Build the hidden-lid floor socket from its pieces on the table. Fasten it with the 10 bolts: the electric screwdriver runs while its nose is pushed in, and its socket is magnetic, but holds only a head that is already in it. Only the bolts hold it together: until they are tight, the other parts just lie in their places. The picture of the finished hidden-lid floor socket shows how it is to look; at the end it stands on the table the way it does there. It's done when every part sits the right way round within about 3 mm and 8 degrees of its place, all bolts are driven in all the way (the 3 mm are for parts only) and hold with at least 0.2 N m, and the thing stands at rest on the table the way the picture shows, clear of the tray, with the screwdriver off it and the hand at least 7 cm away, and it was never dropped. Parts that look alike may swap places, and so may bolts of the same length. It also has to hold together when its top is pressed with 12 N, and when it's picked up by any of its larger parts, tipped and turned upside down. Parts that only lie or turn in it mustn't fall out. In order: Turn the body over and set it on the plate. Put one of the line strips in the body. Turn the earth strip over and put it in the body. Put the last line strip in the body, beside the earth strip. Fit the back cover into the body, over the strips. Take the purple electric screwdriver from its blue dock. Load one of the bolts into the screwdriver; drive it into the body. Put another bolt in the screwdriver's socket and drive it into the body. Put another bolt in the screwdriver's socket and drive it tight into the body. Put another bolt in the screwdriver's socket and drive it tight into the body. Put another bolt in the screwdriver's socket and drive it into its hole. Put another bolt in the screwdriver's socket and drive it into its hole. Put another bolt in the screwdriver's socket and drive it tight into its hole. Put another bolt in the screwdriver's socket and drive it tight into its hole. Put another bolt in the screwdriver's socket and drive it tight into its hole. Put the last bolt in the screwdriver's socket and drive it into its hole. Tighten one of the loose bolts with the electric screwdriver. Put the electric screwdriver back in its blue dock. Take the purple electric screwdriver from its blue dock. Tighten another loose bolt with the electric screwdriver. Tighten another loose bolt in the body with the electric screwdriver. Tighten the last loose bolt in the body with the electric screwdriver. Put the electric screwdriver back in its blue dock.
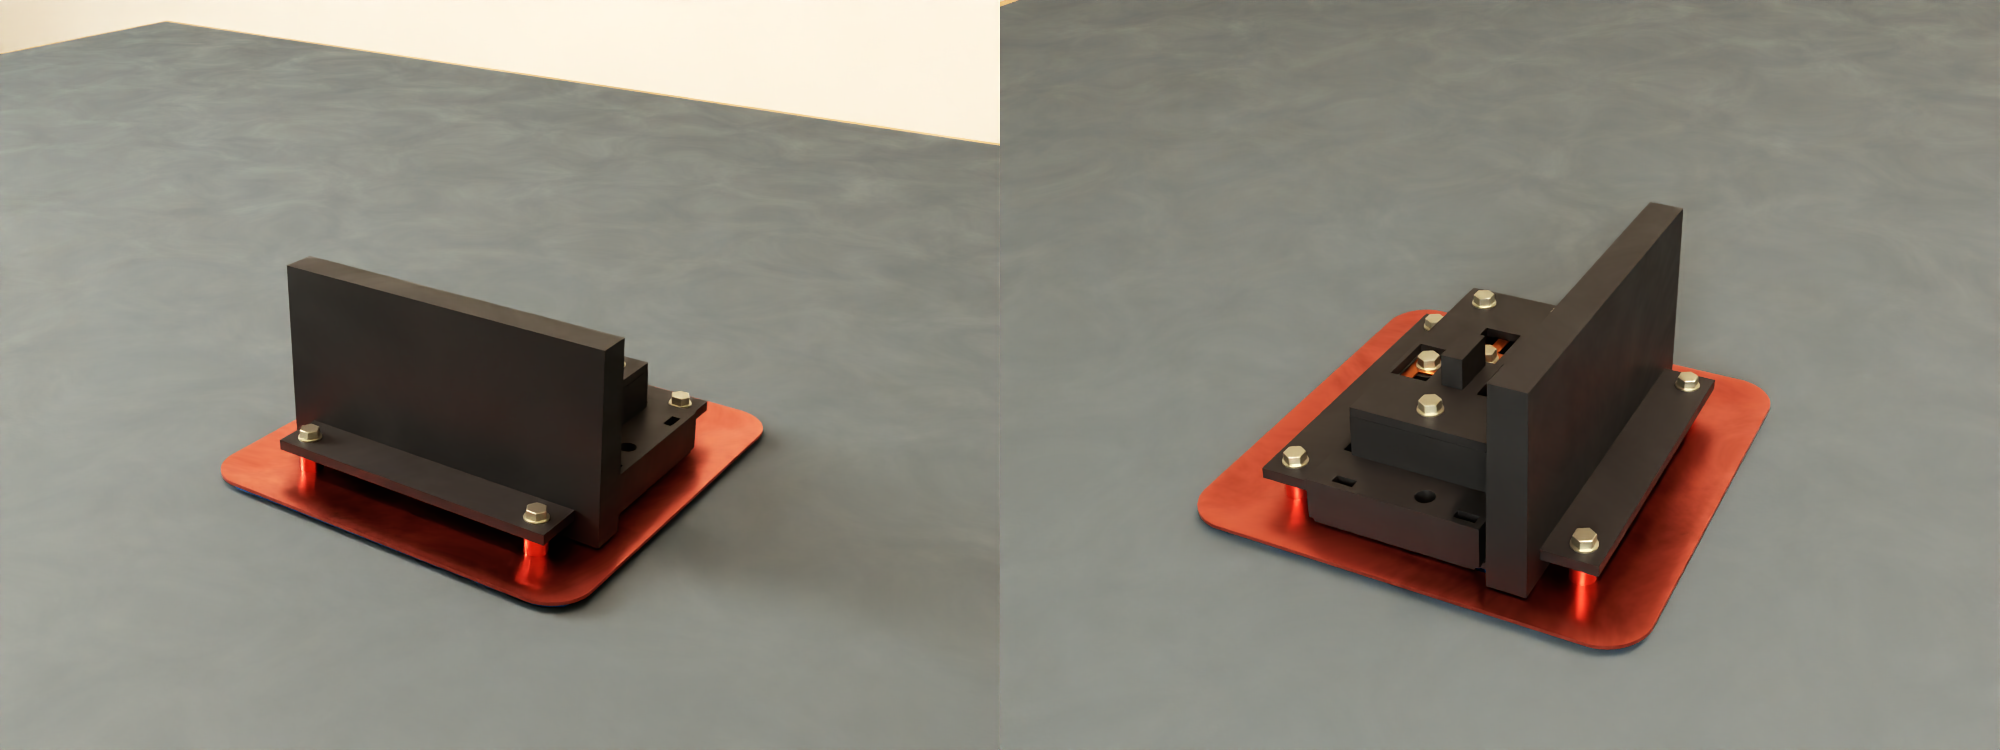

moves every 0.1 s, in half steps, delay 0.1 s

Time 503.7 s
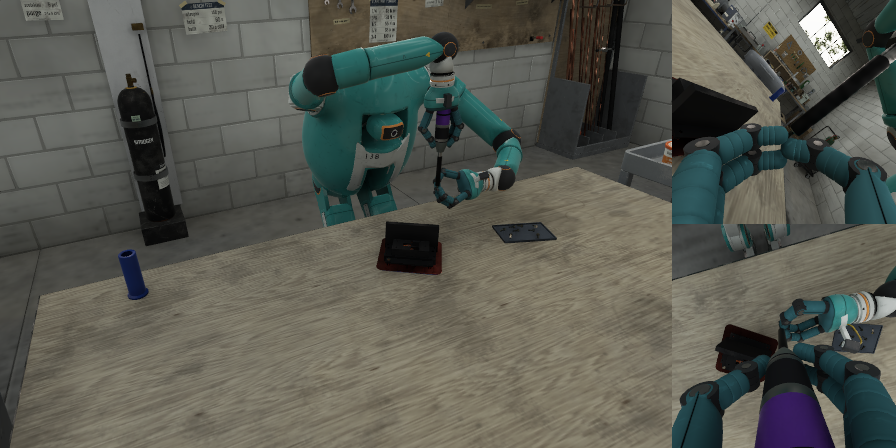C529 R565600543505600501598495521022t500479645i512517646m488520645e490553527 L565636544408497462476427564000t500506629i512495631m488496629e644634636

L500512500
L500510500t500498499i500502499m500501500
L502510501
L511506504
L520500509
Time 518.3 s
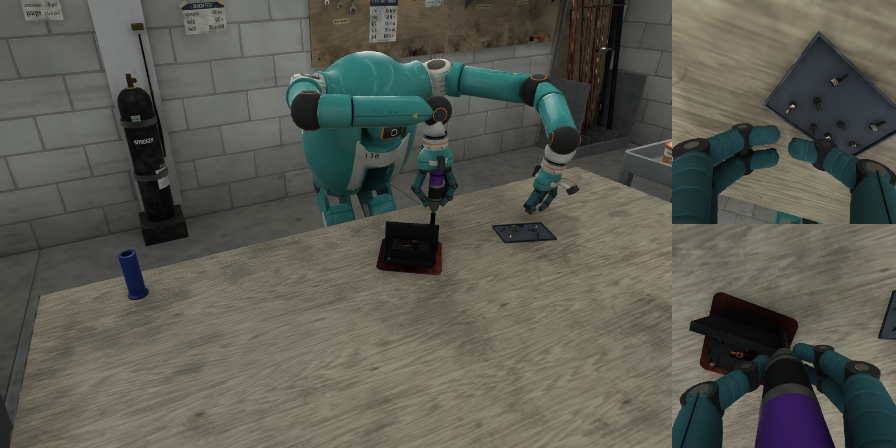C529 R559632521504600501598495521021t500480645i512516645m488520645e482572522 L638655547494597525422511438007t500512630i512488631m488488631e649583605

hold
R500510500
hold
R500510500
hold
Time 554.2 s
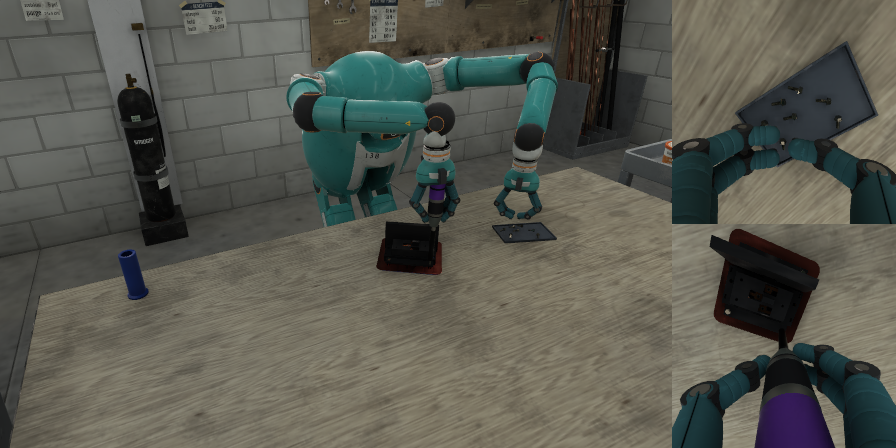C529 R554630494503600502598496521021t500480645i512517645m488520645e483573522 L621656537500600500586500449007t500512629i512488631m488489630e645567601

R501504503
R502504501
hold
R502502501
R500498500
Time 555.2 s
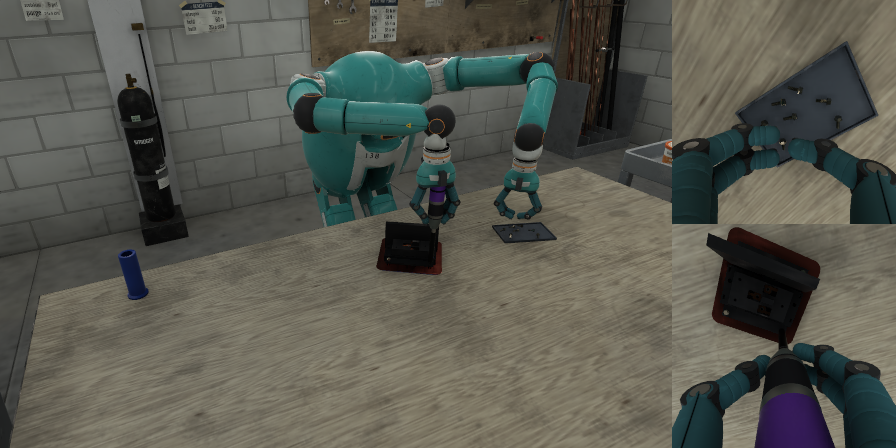C529 R554631494503600502598497521021t500480645i512516645m488520645e484573522 L621656537500600500586500449007t500512629i512488631m488489630e645567601

hold
hold
hold
R499500497
R499502497
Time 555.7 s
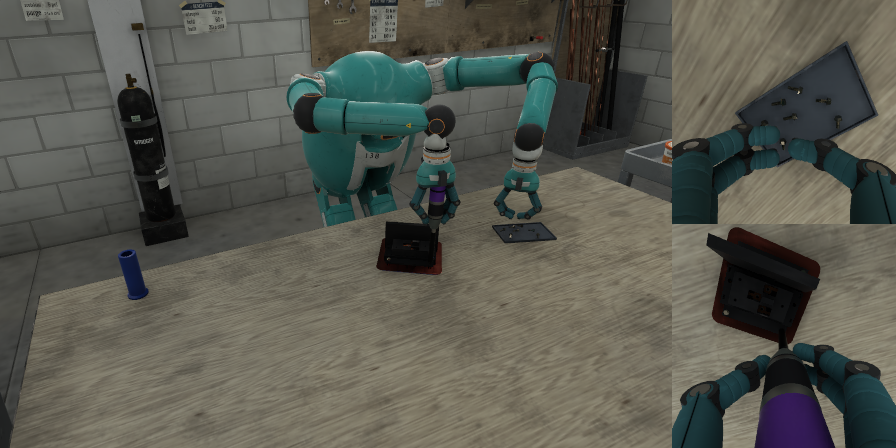C529 R554631494503600502598496521021t500480645i512516645m488520645e484573522 L621656537500600500586500449007t500512629i512488631m488489630e645567601

R501504498
R503502499
hold
R502502501
R501502503
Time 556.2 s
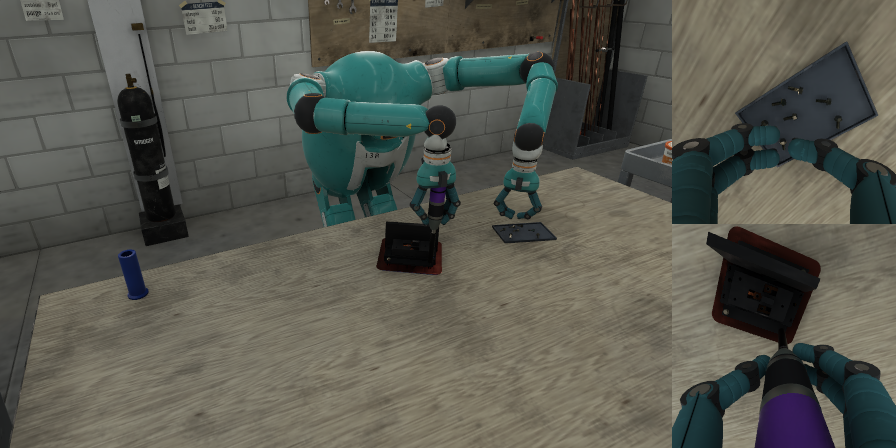C529 R554631494503600502598497521021t500480645i512516645m488520645e484574522 L621656537500600500586500449007t500512629i512488631m488489630e645567601

R499502502
R497502501
R497502501
R496502500
R497502498
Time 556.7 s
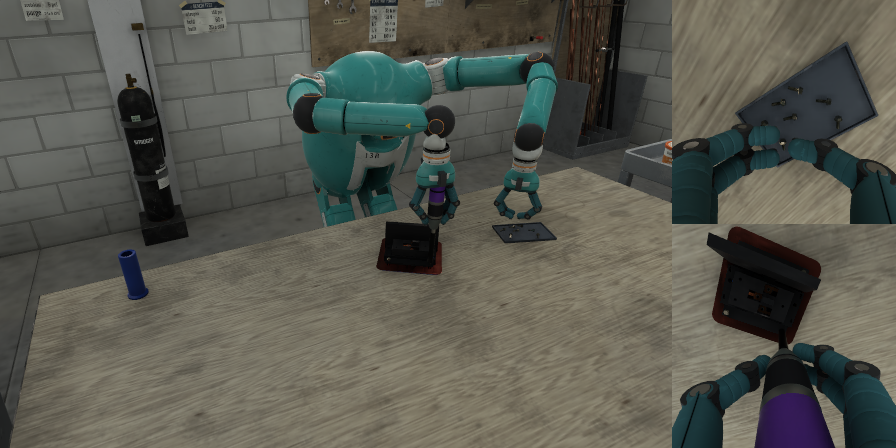C529 R554631494503600502598497521021t500480645i512516645m488520645e483574522 L621656537500600500586500449007t500512629i512488631m488489630e645567601

R499502497
R502502497
R501504498
R502504501
hold
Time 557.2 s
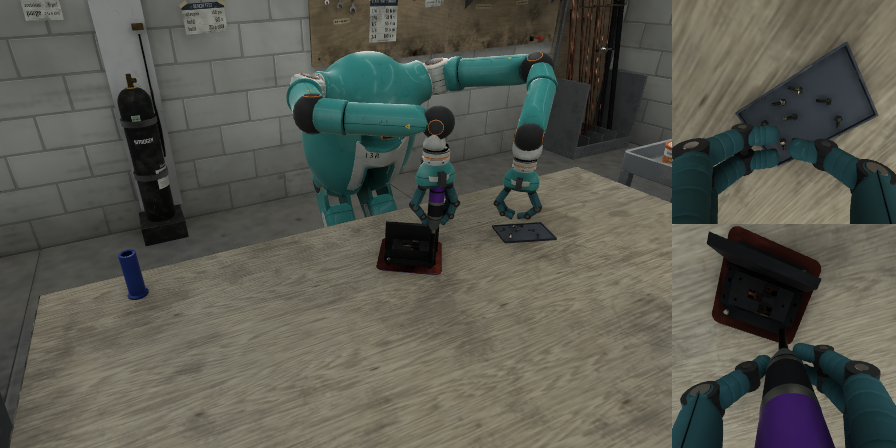C529 R554632494503600502598496521021t500480645i512516645m488520645e483574522 L621656537500600500586500449007t500512629i512488631m488489630e645567601

hold
R500502500
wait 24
R500504500
R500508500
R500510500
hold
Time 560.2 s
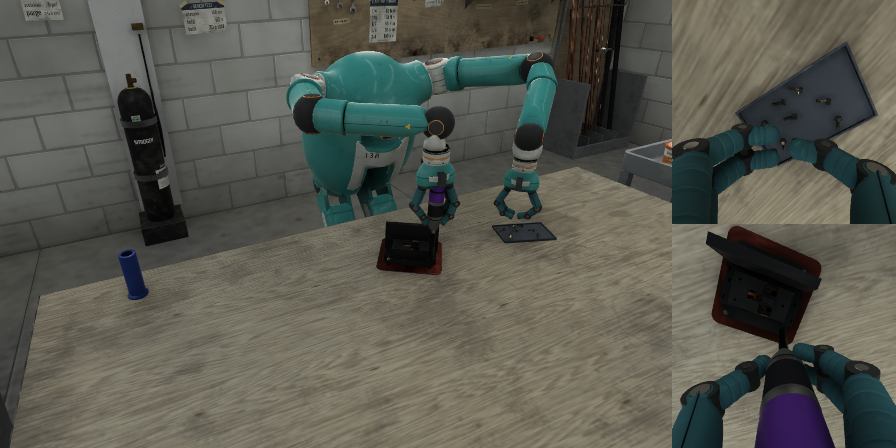C529 R554632494503600502598496521021t500480645i512516645m488520645e483574522 L621656537500600500586500449007t500512629i512488631m488489630e645566601

R500508500
hold
hold
hold
hold
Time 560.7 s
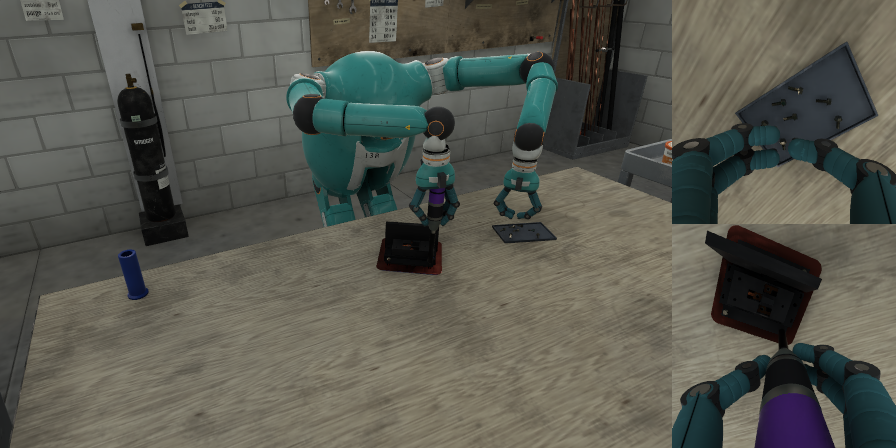C529 R554632494503600502598496521021t500480645i512516645m488520645e483574522 L621656537500600500586500449007t500512629i512488631m488489630e645567601

R500508500e498526499
R500510500 L500502500499502502500
L502508501498504503500
L503518502495506509500
R500510500 L503530502492512514500
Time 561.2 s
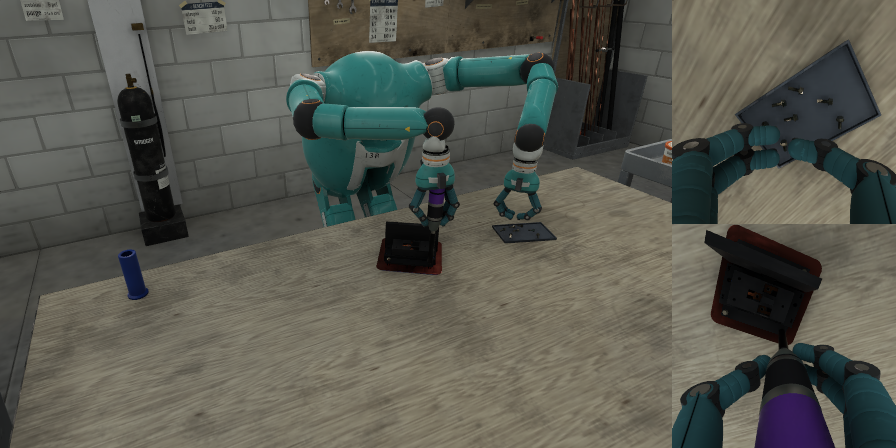C529 R554633494503600502598496521021t500480645i512516645m488520645e483577522 L621658537496600498585502447007t500512629i512488631m488489630e646568602

R500512500 L504538500490516517500
L504536500491514516500
R500512500 L504530500493510512500
L503522499
L502518497
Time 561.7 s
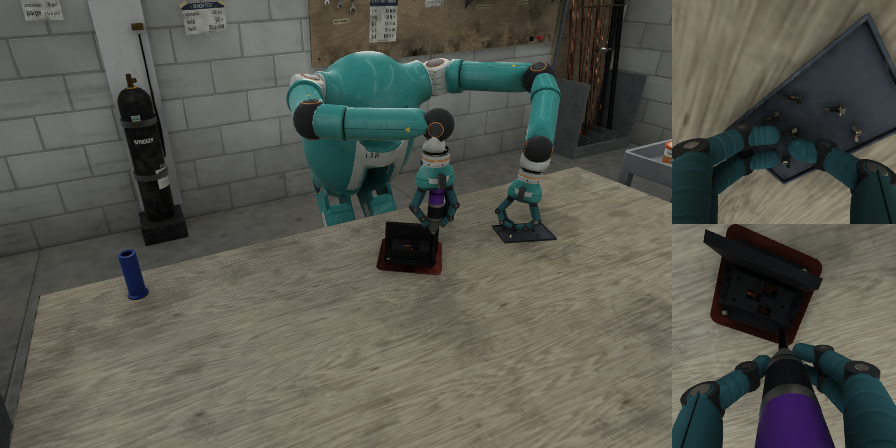C529 R554633494503600502598496521021t500480645i512516645m488520645e483578522 L622666537484598492578508438007t500512629i512488631m488489630e650575606

R501512498 L499512497
L500508500
R500512500 L500504500
hold
Li500500501
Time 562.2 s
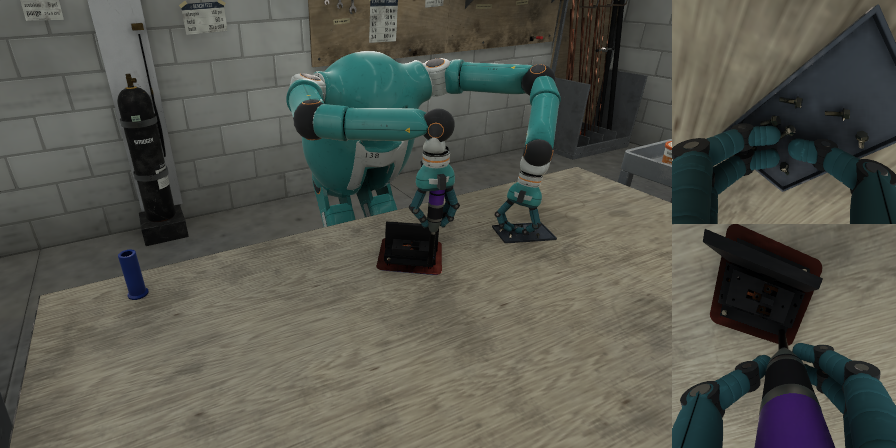C529 R554633494503600502598496521021t500480645i512516645m488520645e483578522 L622667537484598492578508438006t500512629i512489630m488489630e649576606

R500512500 Lt500495500i500504501m500505500
hold
R501512498 Li500504501
L501502498t500496500i500504501m500504500
R500512500 Lt500501500i500500501m500501500
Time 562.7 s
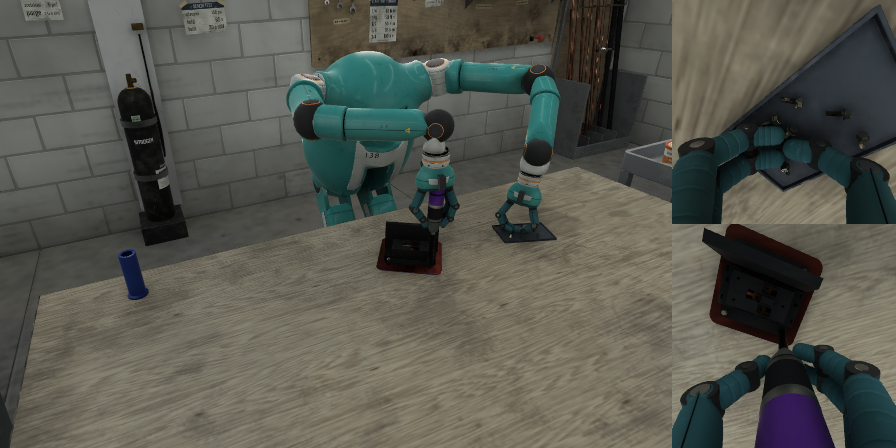C529 R554634494503600502598496521021t500480645i512516645m488520645e484578522 L621667537484598492578508438000t500507629i512493630m488494630e649576606

Lt500497498i500502499m500503498
hold
R501512498 L501500498i500502499
R501514498 L501494498m500501500
L501486498
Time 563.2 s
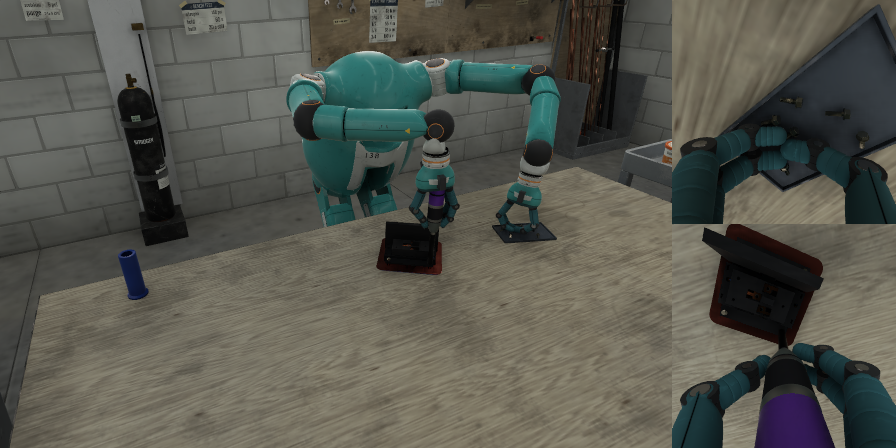C529 R554634494503600502598496521021t500480645i512516645m488520645e483578522 L622667537484598492578508438000t500506628i512494629m488496629e649576606

L501478498
L498466499
L498462499
L499468497
L501482498
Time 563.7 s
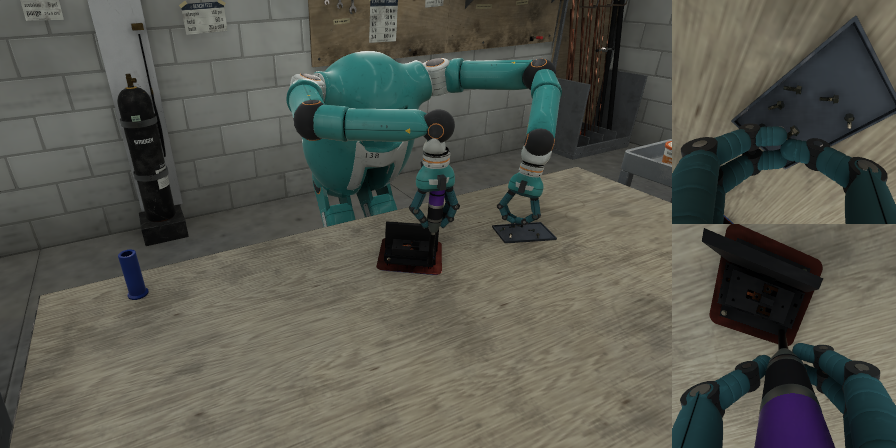C529 R554634494503600502598497521021t500480645i512516645m488520645e484578522 L621659537484598492578507438000t500506628i512494629m488496630e650572607

L501492498
hold
hold
hold
hold
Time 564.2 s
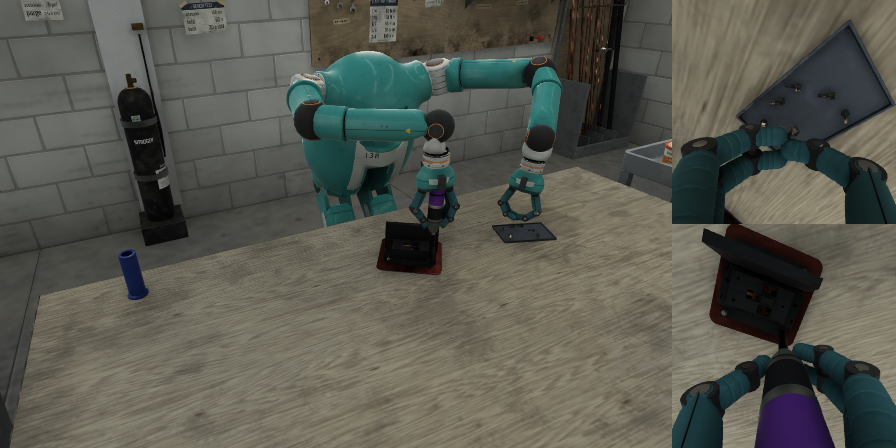C529 R554634494503600502598497521021t500480645i512516645m488520645e484578522 L621657537484598492578508438000t500506628i512494629m488496630e650571608

L501502498
hold
hold
hold
hold
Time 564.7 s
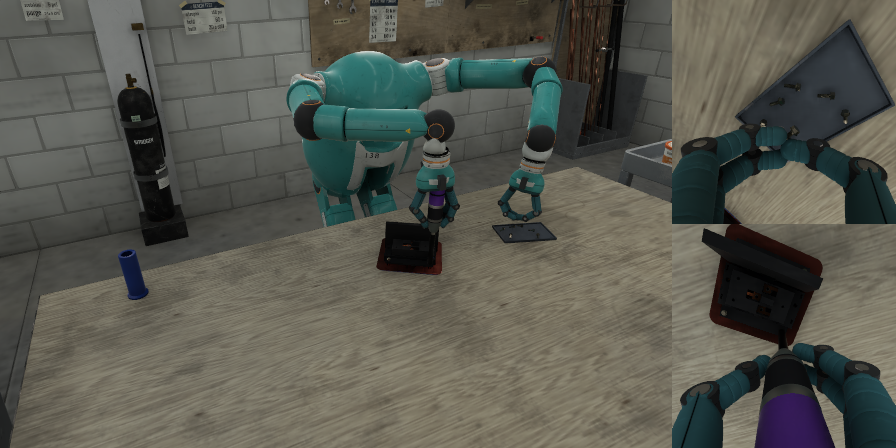C529 R554634494503600502598497521021t500480645i512516645m488520645e484578522 L621658537484598492578508438000t500506628i512494629m488496630e650571608

hold
hold
R500510500 L501498498
R500502500 L501492498499504502500
R502488501 L498484499498508503500
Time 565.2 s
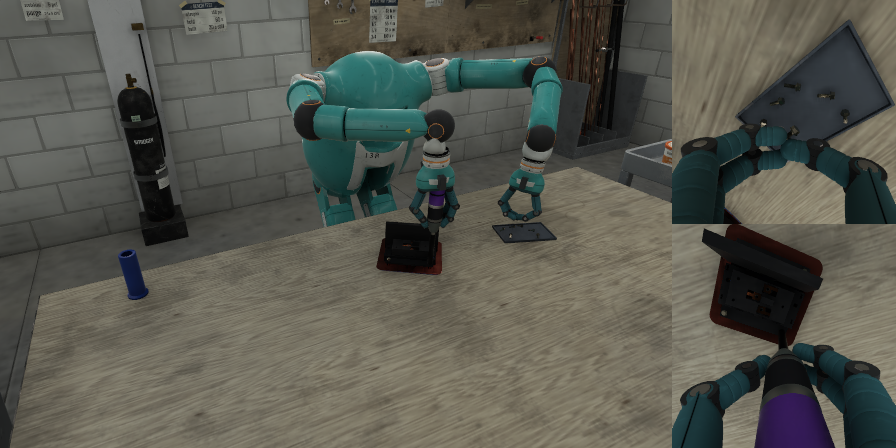C529 R554633494503600502598497520021t500480645i512516645m488520645e483578522 L621657537484598492577508437000t500506628i512494629m488496630e650571608

R501464503 L494480503492518507500
R501440510t500528486 L487478507485530510500
R506424526 L480478512480542514500
R511432545e498462503 L473482512476550518500
R517446567 L468488512470556520500e519516536
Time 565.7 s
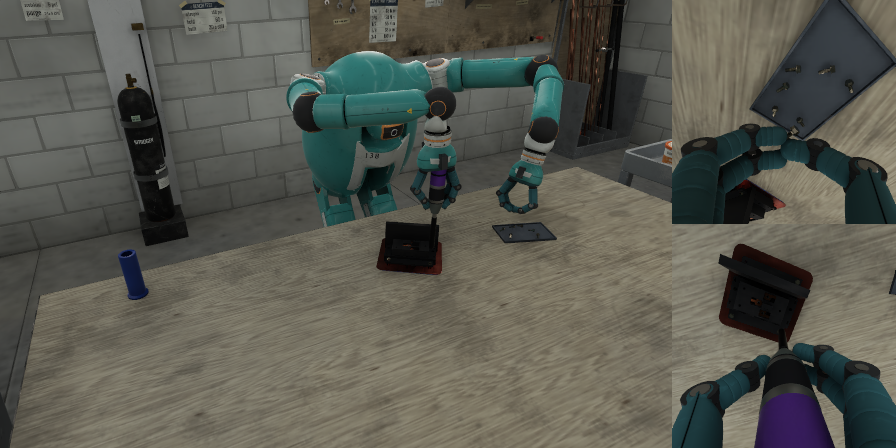C529 R556619500504600502598496521021t500480645i512516645m488520645e483570522 L617651539469594485553503415000t500506628i512494629m488496630e655572615

R520458583 L468492512466556520500
R521462588 L467490514462554518500
R520466590 L464492514459554516500
R521462592 L464490512455552514500
R521460592 L465492513454550513500
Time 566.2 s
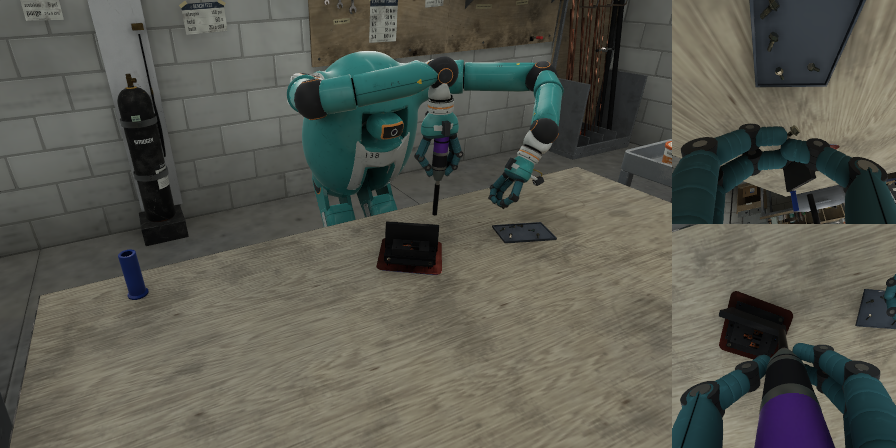C529 R561609522504600502598496520021t500480645i512516645m488520645e485566523 L608648541448581475510477403000t500506628i512494629m488496630e658577623

R521462585 L467494514452548512500
R519466575 L470494513449544513500
R513476558e518480508 L466494511447542512500
R504486537 L466496508444540510500t500499500
R501492519 L465494510442538509500
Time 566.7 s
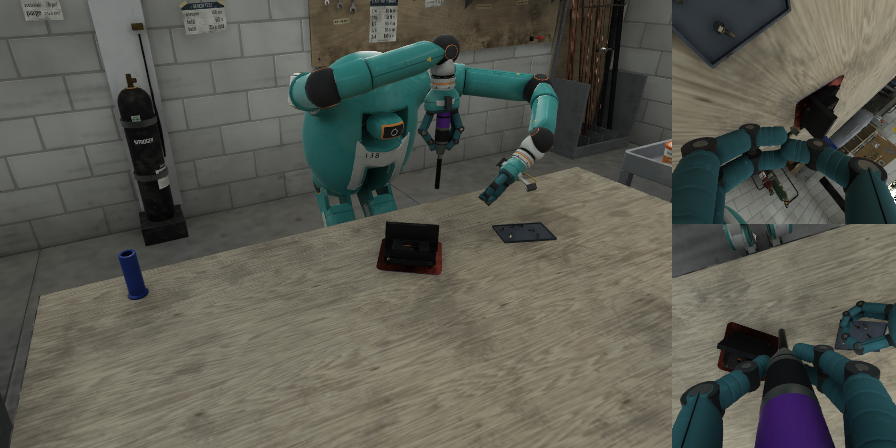C529 R565601542503600502598496520021t500480645i512516645m488520645e491560525 L598645544428561468477435428000t500506628i512494629m488496630e660588632

R501496507501498498500 L468492512440534509500
L465492513438530508500m500502499
L462492515436526507500e491560525
L463492513436522507500
Rm500474487 L465492510434520506500
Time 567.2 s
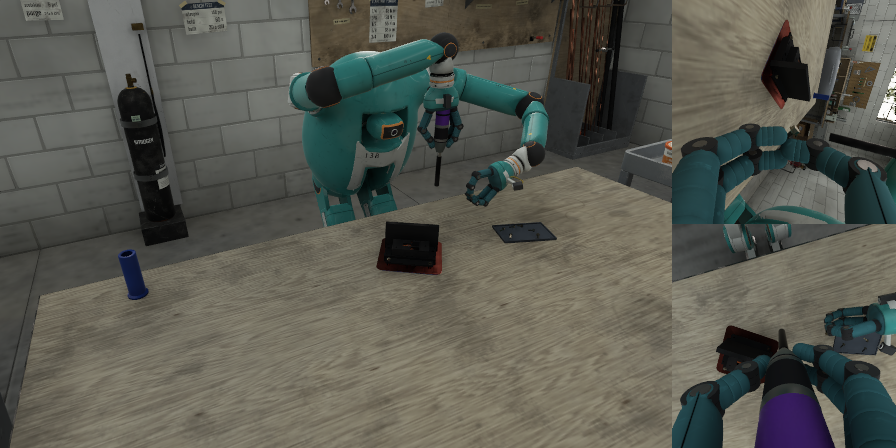C529 R565601543504600502598496521021t500480645i512516645m488520645e492559525 L587642548413532462469405491000t500506628i512494630m488496630e658608640

L465492510433518506500
L464492507434514504500
L461494501435510505500
L457492494440506505500
L458492490454504504500
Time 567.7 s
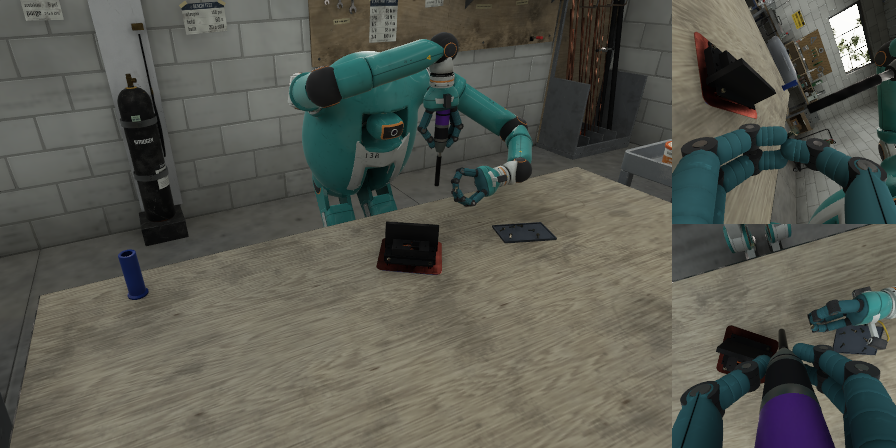C529 R565601543504600502598495521021t500480645i512516645m488520645e492559525 L577639549408507461474415546000t500506628i512494630m488496630e651625644

L460494486469502503500
L464496487483500502500
L472498489493500501500
L482498495
hold
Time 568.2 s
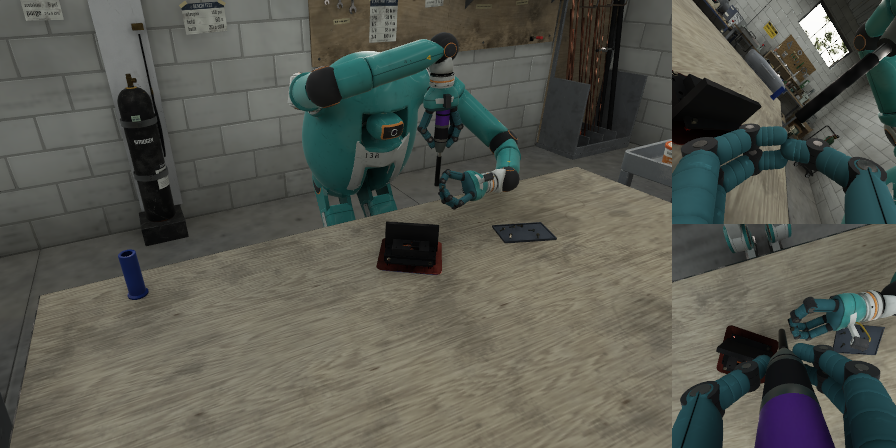C529 R565601543504600502598496521021t500480645i512516645m488520645e492559525 L568638545408497462476427564000t500506628i512494630m488496630e642636640

L497500501
hold
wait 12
L497500498
L490500497
L489500496
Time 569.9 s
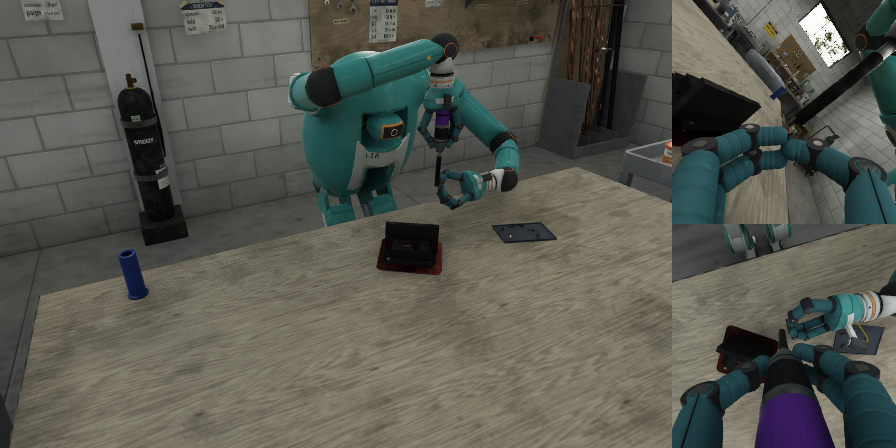C529 R565601543504600502598496521021t500480645i512516645m488520645e492559525 L567638545408497462476427564000t500506628i512494630m488496630e642636639

L487500495
L488498498
L489496499
L494494499
L497494501
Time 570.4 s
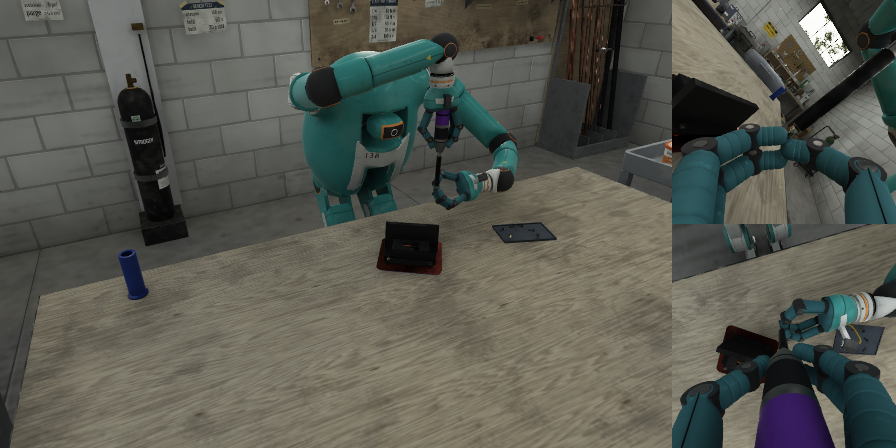C529 R565601543504600502598496521021t500480645i512516645m488520645e492559525 L564637544408497462476427564000t500506628i512494630m488496630e641637637

L501494503
hold
L500496500i500502499
L501498498e505494496
L499498497
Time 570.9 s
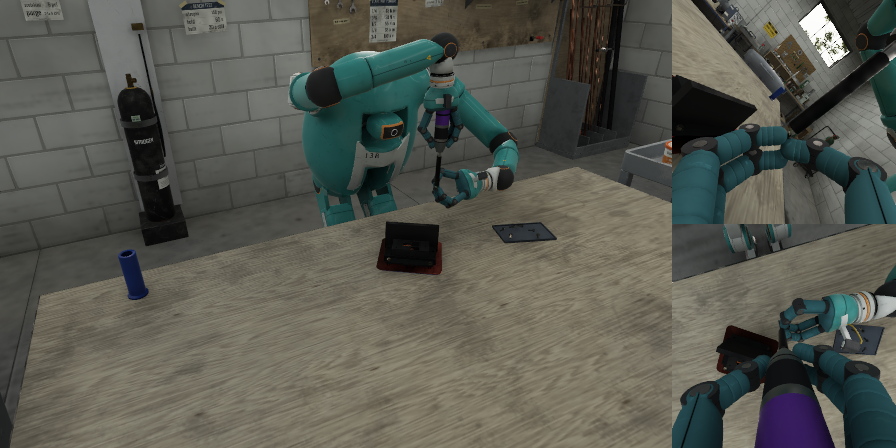C529 R565601543504600502598496521021t500480645i512516645m488520645e492559525 L564636544408497462476427564000t500506628i512494630m488496630e641636638

L497500501
hold
L500500504
Lt500498499
L504500500
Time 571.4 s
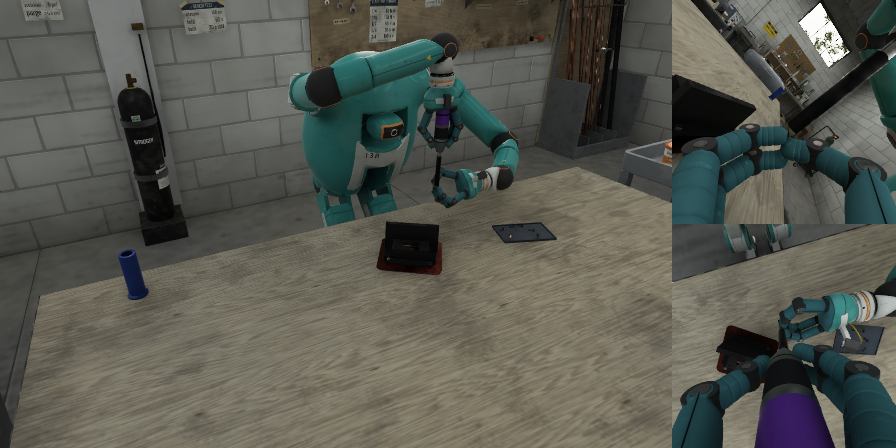C529 R565601543504600502598496521021t500480645i512516645m488520645e492559525 L564636545408497462476427564000t500506629i512494630m488496630e642636638

L504500498
L500500496
R500498500500486500500 L498500496
R500498500500464500500 L497502501
R500498500500452500500
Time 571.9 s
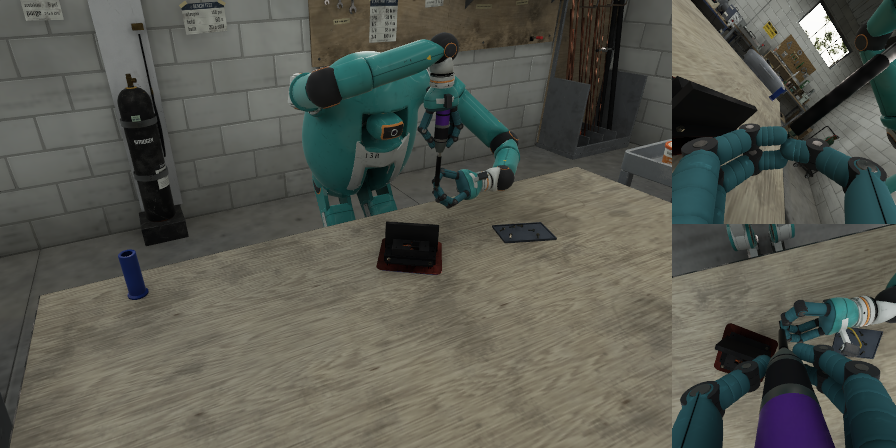C529 R565601543504600503594495534021t500480645i512516645m488520645e492560525 L564636544408497462476427564000t500506628i512494630m488496630e642636637

R501498498500450500500 L499500502
R501498498500450500500e504502500
R500498500500452500500
R499498502500452500500e501490503 L500498500
R499496502500450500500e500480504
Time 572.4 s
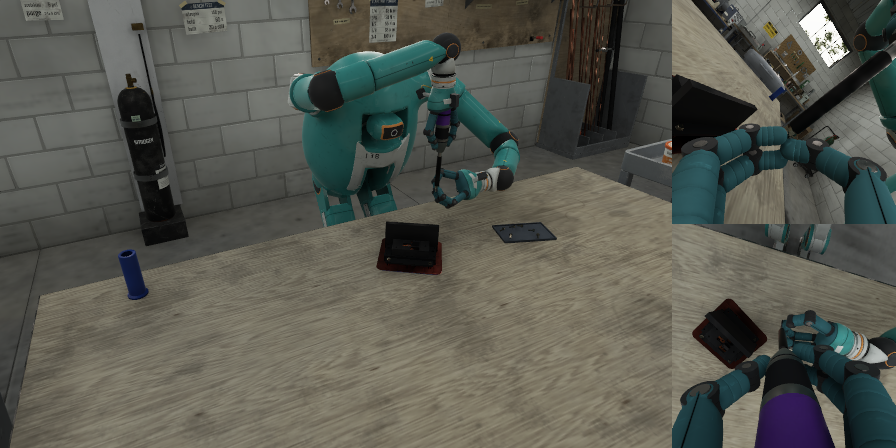C529 R565601543502600504572495570021t500480645i512516645m488520645e493561525 L564636544408497462476427564000t500506628i512494630m488496630e642636637

R500496500498450499500
R498498499500450500500
R500496500500450500500
R500500500500452500500e503494502
R500500500499482502500e494474506
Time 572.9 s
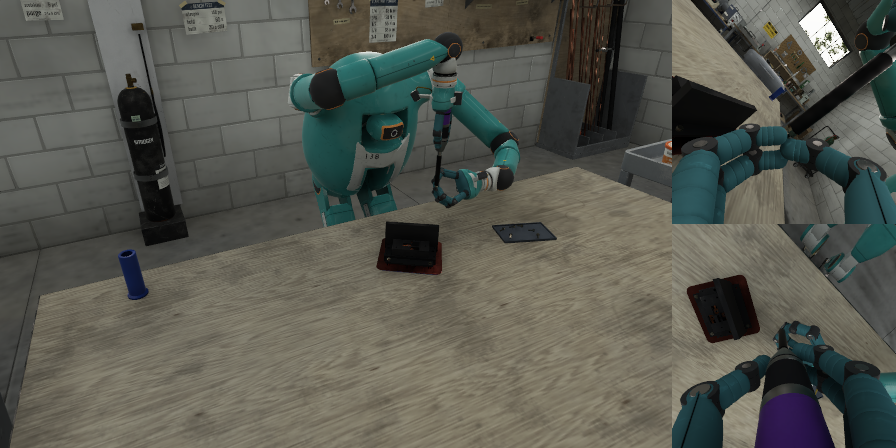C529 R565600543500600504531496595021t500480645i512516645m488520645e494560526 L564636544408497462476427564000t500506628i512494630m488496630e642636637

R499498502500522500500
R499496502500544500500 L499498502
R498502499500550500500
R503496499498550499500e494486503
R503498499500550500500 L502498501e502500501
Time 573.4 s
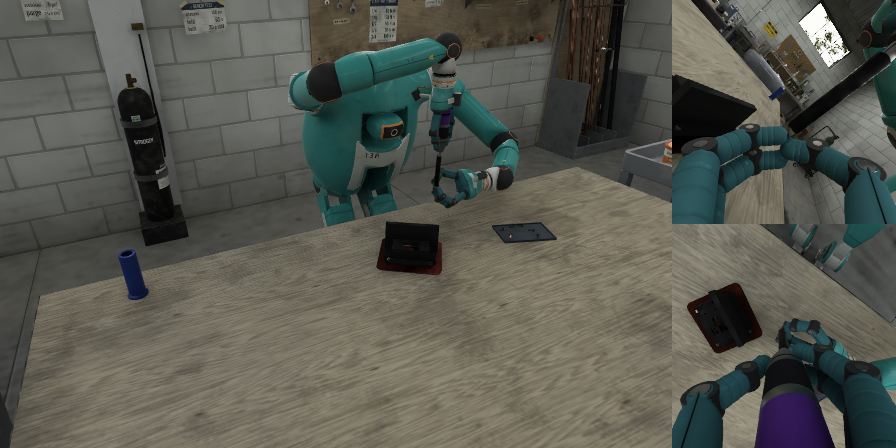C529 R565601543501600504559496581021t500480645i512516645m488520645e492556527 L564636544408497462476427564000t500506628i512494630m488496630e642635638

R502498501500550500500e495488502
R500502500502550501500 L500502500
R500492500498550499500
R499498502500550500500
R499500502500550500500
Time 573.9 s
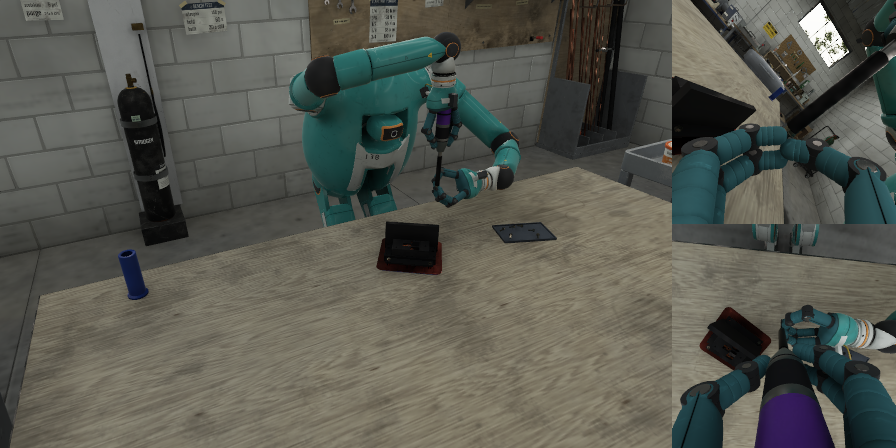C529 R565600543503600503589496544021t500480645i512516645m488520645e491553527 L564635544408497462476427564000t500505628i512494630m488496630e642636637

R500500500500548500500e495486504 L499498502
R500500500500534500500
Li500503499
R500500500
R500498500501500498500
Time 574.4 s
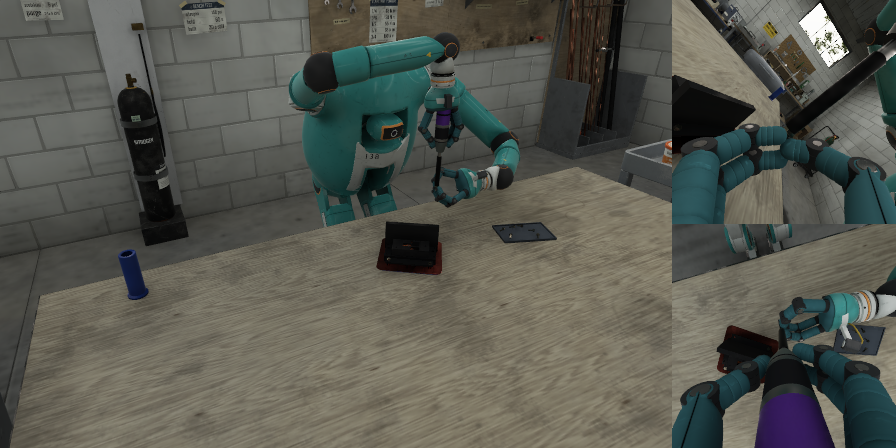C529 R565601543503600502598496521021t500480645i512516645m488520645e491552527 L564635545408497462476427563000t500505629i512494630m488496630e642636638

hold
hold
L500500500
L501504498
L501506498
